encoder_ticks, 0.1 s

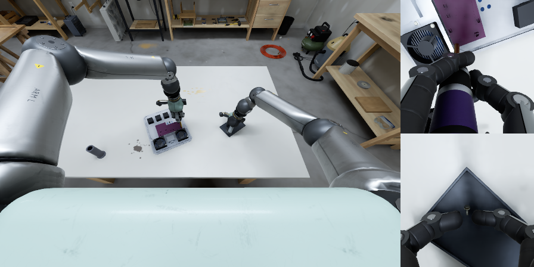R joints 53 31 -69 68 -67 -20 120, 587 -177 11, 8 20 -98, 99 -13 6, 9, tips 0 -14 128, 23 102 129, 0 12 130, -23 102 129. L joints 95 19 -120 81 -59 6 -27, 596 119 132, 6 -2 -100, 100 0 6, 24, tips 0 8 144, 23 -1 147, 0 -33 146, -23 10 140. Torso joints 799. Base. Head 0 60. Camera 122 -1 749, 50 0 -87, 0 -100 0
2653,2405,1265,2825,1287,1818,3418,9,0,-14,128,23,102,129,0,12,130,-23,102,129,3125,2263,684,2970,1372,2114,1744,24,0,8,144,23,-1,147,0,-33,146,-23,10,140,799,0,0,2048,2047,2732

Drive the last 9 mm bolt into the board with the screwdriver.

2648,2402,1262,2816,1299,1818,3408,9,0,-14,128,23,102,130,0,12,130,-23,102,129,3121,2264,682,2971,1376,2109,1744,9,0,-9,135,23,0,146,0,-6,138,-23,11,140,799,0,0,2048,2047,2732
